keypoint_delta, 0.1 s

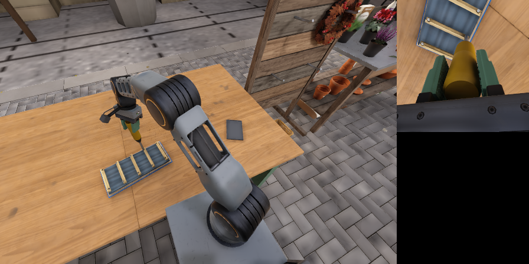R -293 553 450, -10 96 -25, -93 0 37, 36. Base. Camera 773, 0 80 61, 100 0 0

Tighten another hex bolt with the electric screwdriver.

R487484489490499504508499496
